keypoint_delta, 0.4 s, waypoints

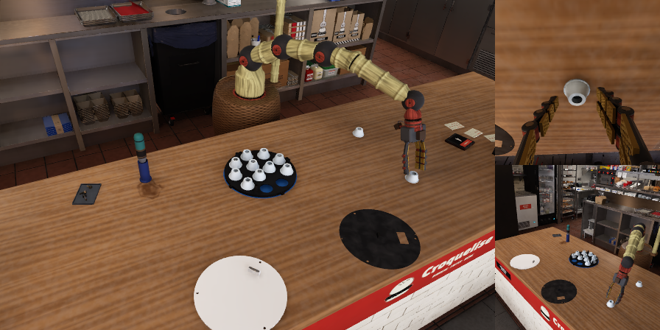R 718 933 1230, 17 93 -33, 89 0 46, 68. Base. Camera 988, 2 61 79, 100 -3 0

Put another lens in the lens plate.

R499521497501501499501501499 B500500500
